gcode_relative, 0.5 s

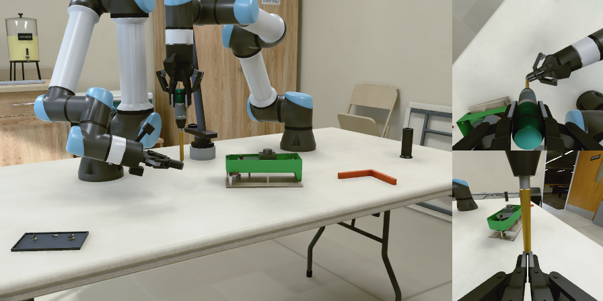R 411 -312 102, 26 92 -30, 96 -27 0, 2. L 413 -289 288, 1 -1 -100, -71 -71 0, 33. Camera 1699 -909 452, -84 50 -21, 51 86 0

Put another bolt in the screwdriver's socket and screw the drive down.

T1 G91 G1 X0.0 Y0.0 Z0.0 A0.1 B-0.1 C0.1 S0.0
T2 G91 G1 X0.3 Y0.2 Z4.5 A0.0 B0.0 C0.0 S23.4
